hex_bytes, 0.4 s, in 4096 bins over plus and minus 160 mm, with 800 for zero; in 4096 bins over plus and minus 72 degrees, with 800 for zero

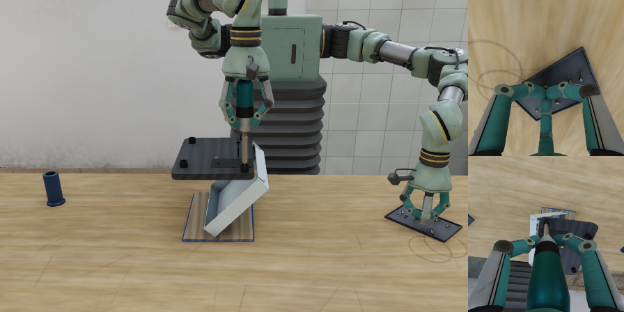R 21 231 783, -1 100 1, -91 -1 40, 23, tips 0 -19 146, 19 11 146, -15 9 146. L 445 498 823, -1 100 0, -61 0 79, 0, tips 0 8 131, 7 -4 131, -6 -3 130. Base. Camera 515, 0 37 93, 100 1 0

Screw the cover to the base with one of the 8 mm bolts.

7F781C83B800800800F0E800800800800800800800800800800800800800800800FFF800800800800800800800800800800800800
